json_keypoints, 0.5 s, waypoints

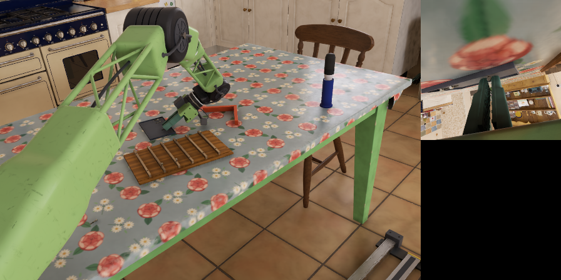R 1013 -51 12, -23 79 -57, -96 -28 0, 6. Base. Camera -150 -360 633, 86 10 -50, 8 -99 -7
{"arm": {"points": [1041.1, -145.6, 80.4, 1025.3, -47.6, 11.7, 1000.8, -54.9, 11.8]}, "base": [0.0, 0.0, 0.000]}

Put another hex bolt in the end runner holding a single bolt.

{"arm": {"points": [1030.3, -151.3, 123.8, 1014.4, -59.5, 47.5, 995.2, -65.0, 47.6]}, "base": [-0.3, 0.3, 0.000]}
